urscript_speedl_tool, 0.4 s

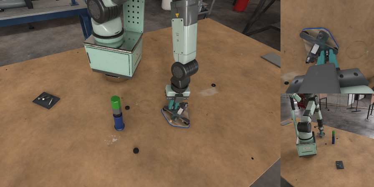R 171 548 415, 0 100 -1, -100 0 -3, 16. Camera 605, 2 75 67, 100 -3 0

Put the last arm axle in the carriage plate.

speedl(in_tool([0.001, -0.001, 0.017, -0.02, 0.01, 0.00]), a=5)
rq_move(255)
